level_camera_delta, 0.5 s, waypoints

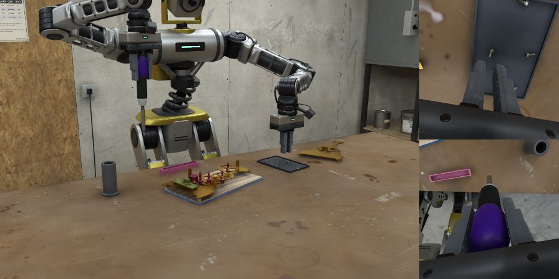R -193 136 1236, 0 100 0, -73 0 -68, 34. L 254 402 1397, 0 100 0, -83 0 -55, 11. Base. Camera 450, 0 25 97, 100 1 0

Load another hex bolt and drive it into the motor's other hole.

R500499500500500500466 L500514499500505500500 B500500500
